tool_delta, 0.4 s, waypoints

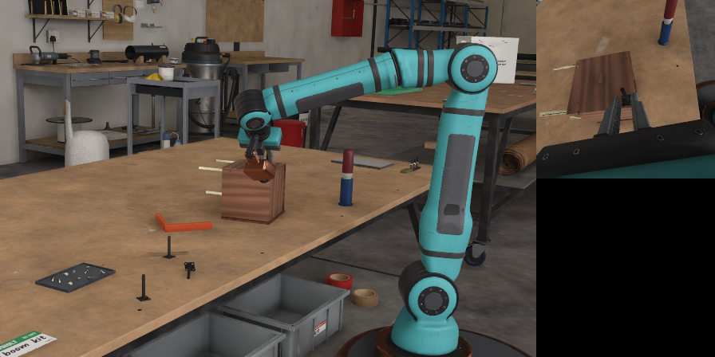R 6 357 1943, 18 67 72, 97 0 -24, 18. Base. Camera 555, 1 21 98, 100 -3 0

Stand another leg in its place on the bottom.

R489501478500500500500 B500500500
